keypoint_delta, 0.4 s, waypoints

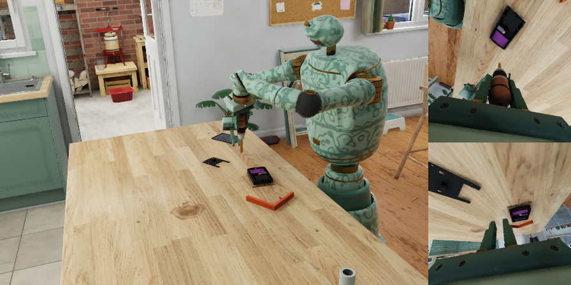R 59 702 1765, 2 73 -69, 100 4 7, 15. L 78 567 1634, -2 95 31, -84 15 -51, 35. Base. Camera 1566, -2 37 93, 100 6 0

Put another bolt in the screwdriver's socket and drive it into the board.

R493489570484537552490547567 L528516517532503457473519423 B500500500
